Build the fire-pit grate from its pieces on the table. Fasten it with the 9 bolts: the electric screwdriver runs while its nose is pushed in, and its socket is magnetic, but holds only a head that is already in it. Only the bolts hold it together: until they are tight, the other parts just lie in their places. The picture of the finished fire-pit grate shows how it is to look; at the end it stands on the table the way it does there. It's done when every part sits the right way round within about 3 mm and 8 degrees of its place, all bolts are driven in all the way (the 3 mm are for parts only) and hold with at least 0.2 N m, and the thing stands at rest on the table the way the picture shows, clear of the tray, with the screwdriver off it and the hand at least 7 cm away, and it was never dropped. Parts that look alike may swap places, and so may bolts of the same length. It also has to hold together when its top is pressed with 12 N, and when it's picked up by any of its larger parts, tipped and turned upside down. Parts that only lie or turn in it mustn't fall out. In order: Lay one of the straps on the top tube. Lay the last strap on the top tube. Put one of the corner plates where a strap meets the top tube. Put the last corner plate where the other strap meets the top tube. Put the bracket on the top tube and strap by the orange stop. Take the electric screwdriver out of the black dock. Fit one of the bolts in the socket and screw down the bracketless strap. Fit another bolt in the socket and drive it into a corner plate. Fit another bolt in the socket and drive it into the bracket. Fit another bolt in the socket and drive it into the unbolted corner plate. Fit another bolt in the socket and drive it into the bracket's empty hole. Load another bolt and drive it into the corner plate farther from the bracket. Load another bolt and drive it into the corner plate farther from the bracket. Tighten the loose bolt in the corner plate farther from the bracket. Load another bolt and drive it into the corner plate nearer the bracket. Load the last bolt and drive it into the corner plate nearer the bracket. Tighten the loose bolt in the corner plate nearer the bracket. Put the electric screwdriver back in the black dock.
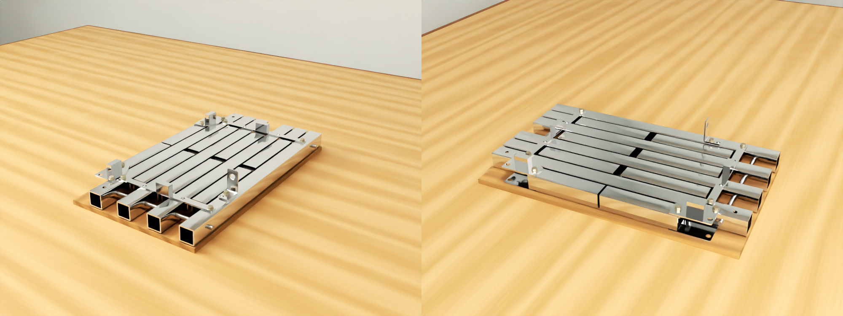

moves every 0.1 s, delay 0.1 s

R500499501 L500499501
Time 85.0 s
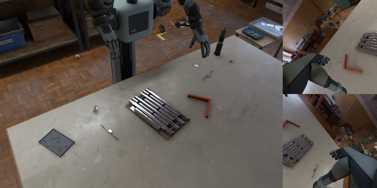C545 R473645456500600500555500416080t513490603i518589604m503589605r489590602e466592542 L577667488500600500446500584081t513510603i518411604m503411605r489410602e551598578

hold
hold
L500500502
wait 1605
B502496500
B508487500
B515475500
B522463500
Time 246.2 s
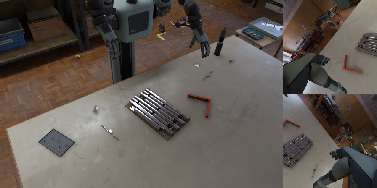C545 R471644452499600500555500416080t513490603i518589604m503589605r489590602e463592537 L575666484500600499446501584081t513510603i518411604m503411605r489410602e549598572

R496503495 B528454500
B532448500
B533446500
B532446501
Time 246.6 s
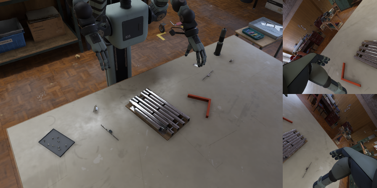C545 R461645431500600501555501416080t513490603i518589604m503589605r489590602e453592515 L565667463500600500446500584081t513510603i518411604m503411605r489410602e538598550

B530450501
B527456500
B522465500
B515475500
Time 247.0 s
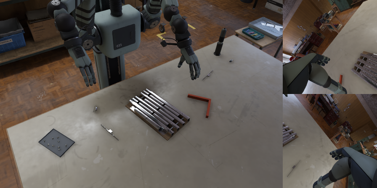C545 R450645408500600501555501416080t513490603i518589604m503589605r489590602e443592496 L554667440501600500446500584081t513510603i518411604m503411605r489410602e529598531

B507488500
hold
hold
hold
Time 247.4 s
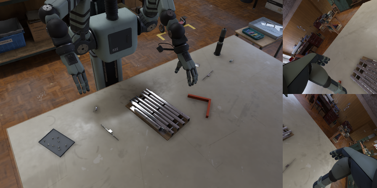C545 R449645406500600500555500416080t513490603i518589604m503589605r489590602e442592493 L553667438500600500446500584081t513510603i518411604m503411605r489410602e527598528

hold
hold
hold
hold
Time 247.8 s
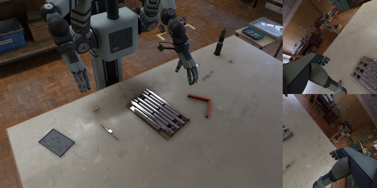C545 R449645405500600501555501416080t513490603i518589604m503589605r489590602e441592492 L553667438500600500446500584081t513510603i518411604m503411605r489410602e527598528

hold
hold
hold
hold
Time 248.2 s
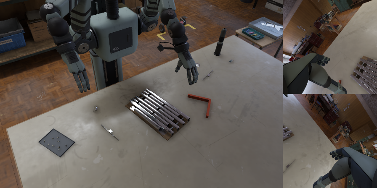C545 R449645406500600500555500416080t513490603i518589604m503589605r489590602e442592492 L553667438500600500446500584081t513510603i518411604m503411605r489410602e527598528

hold
hold
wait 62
Lm500501500
Li498500500m500516499r500509501
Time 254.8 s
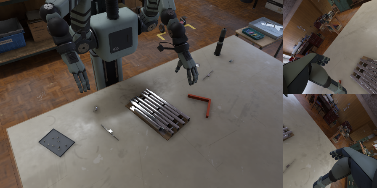C545 R449645406500600500555500416080t513490603i518589604m503589605r489590602e442592492 L553667438500600500446500584081t513510603i518411604m503411605r489410602e527598528

Li496500500m500537488r500536496
Li496500500m501548468r502554473
Li497500500m502537463r502546457
Lm502518471r502523461
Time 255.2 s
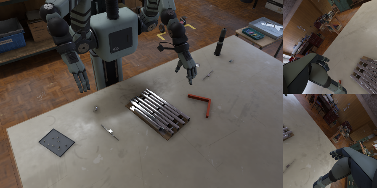C545 R449645406500600500555500416080t513490603i518589604m503589605r489590602e441592492 L553667438500600500446500584062t513510603i514411604m505461573r491466571e527598528

Lm501505487r501505479
Lm500502494r500501493
Lm500500496r500500496
Lr500499496
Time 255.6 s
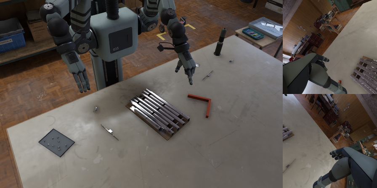C545 R449645406500600500555500416080t513490603i518589604m503589605r489590602e442592492 L553667438500600500446500584061t513511603i513411604m505464564r491467558e527598528

hold
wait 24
L501498502
L504493507500498501500
L510490514500495502500
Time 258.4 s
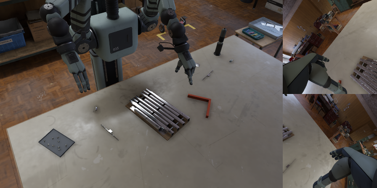C545 R449645406500600500555500416080t513490603i518589604m503589605r489590602e441592492 L553666438500600500445500584061t513511603i513411604m505463563r492466555e527598529

L519500525500490503500
L526514534500485505500t500498501i500502501
L530523540500481506500t500495501i500505501
L531525541500478506500t500492501i500508501
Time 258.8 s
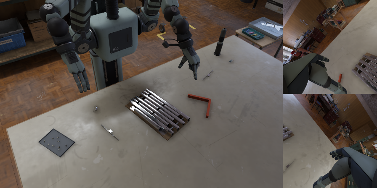C545 R449645406500600500555500416080t513490603i518589604m503589605r489590602e441592492 L561669449494600500432496573060t513510603i513412604m505463563r492466555e532596535

L531526541500475506500t500489501i500510501
L530527541501473506500t500490500i500509499
L529528541501471506500
L528529541501470505500t500495499
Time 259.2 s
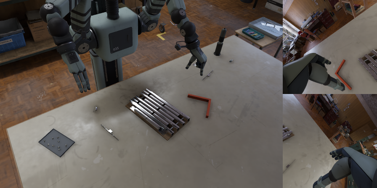C545 R449645406500600500555500416080t513490603i518589604m503589605r489590602e441592492 L574680466486599496411489544040t513498605i513426607m505463563r492466555e539597539

L527529540502470503500t500493500i500502499
L528528540503470502500t500495500i500505500
L529527539503470501500t500496500i500506500
L529527539503470500500t499497500i499505500
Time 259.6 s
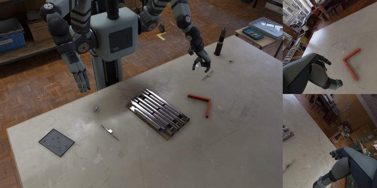C545 R449645406500600500555500416080t513490603i518589604m503589605r489590602e442592492 L586692483484598492401484502033t513492605i513430605m505463563r492466555e545600538

L528528540504471499500t499497500
L528529540505472498500t500496500
L528529540505474497500i500505500
L529529539505476496500t501486498i502515498m500500498r500500498
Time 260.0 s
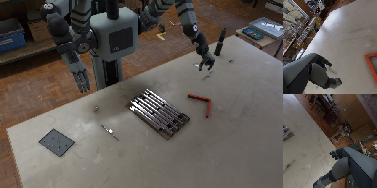C545 R449645406500600500555500416080t513490603i518589604m503589605r489590602e442592492 L598704499489599492409486460027t512488605i512434605m505463563r492466555e553606533

L528528538505479495500t502477495i503524494m500500497
L526527536505482495500t500501500i500496500m500500501r500500501
L523525532504485496500m500500501
L519523528503489497500
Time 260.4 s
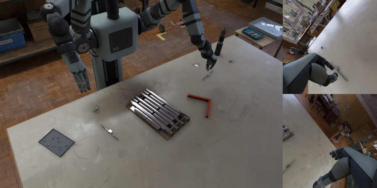C545 R449645406500600500555500416080t513490603i518589604m503589605r489590602e441592492 L610716514497600497424495435009t513476603i514446604m505463561r492466555e561616529

L514521521503492497500
L509519515502495498500
L504517508501497498500t500501500
L500513503
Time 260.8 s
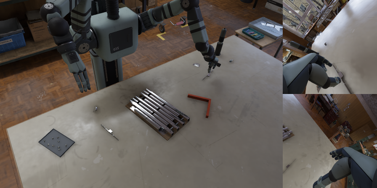C545 R449645406500600500555500416080t513490603i518589604m503589605r489590602e441592492 L616725522500600500431500427025t513486604i513435605m505463562r491466556e566623527

L499507500
L499502500500500500500
hold
hold
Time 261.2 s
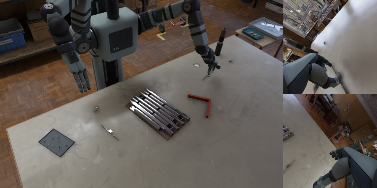C545 R449645406500600500555500416080t513490603i518589604m503589605r489590602e441592492 L616728523500600500432500427025t513487604i513435605m505463562r491466556e567625526

hold
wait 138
L499493501
L499484501
hold
